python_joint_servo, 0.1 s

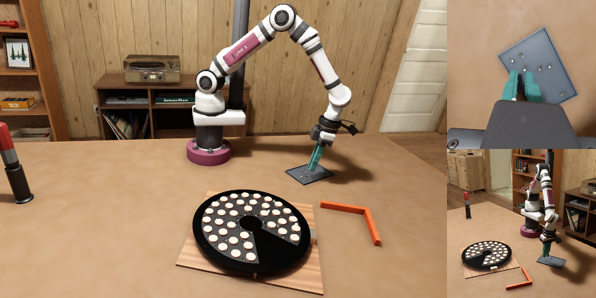R joints -60 41 101 -17 54 152, 197 325 52, -5 -14 -99, -97 26 1, 10. Camera 951 -117 520, -88 16 -46, 16 99 4
arm.servo_j([-1.046, 0.721, 1.762, -0.292, 0.944, 2.660])
arm.gripper.move(0.010)

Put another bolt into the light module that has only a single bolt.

arm.servo_j([-1.057, 0.744, 1.781, -0.262, 0.861, 2.780])
